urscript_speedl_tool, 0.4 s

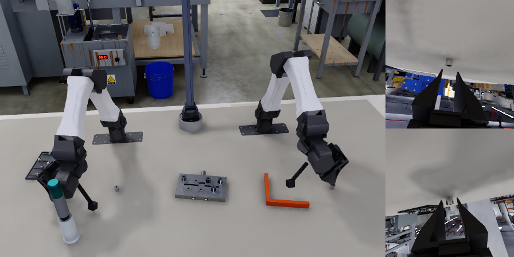R -455 831 797, -73 66 19, -26 -1 -97, 31. L 440 806 839, 74 67 9, -11 -1 99, 31. Camera 847, -1 58 81, 100 1 0

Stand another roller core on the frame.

speedl(in_tool([0.000, 0.000, 0.000, 0.00, 0.00, 0.00]), a=5) # right
rq_move(149) # right
speedl(in_tool([0.003, -0.008, 0.013, 0.02, -0.04, -0.03]), a=5) # left
rq_move(149) # left
